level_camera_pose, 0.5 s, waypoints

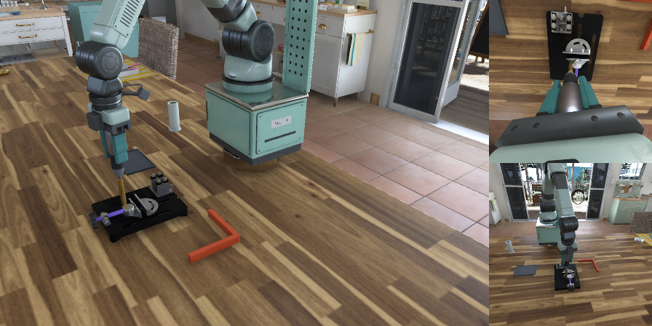R -301 430 837, 1 100 1, 75 0 -67, 34. Camera 613, 0 47 88, 100 -1 0
R425607459501600501575500433034

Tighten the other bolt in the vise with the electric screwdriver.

R424604459501600501575500433000
